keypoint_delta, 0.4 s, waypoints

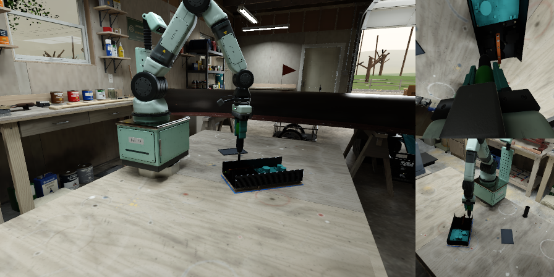R 138 229 923, 0 100 -1, 25 -1 -97, 36. Camera 418, 0 26 97, 100 -1 0

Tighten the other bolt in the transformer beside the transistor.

R499505499510499469492500537
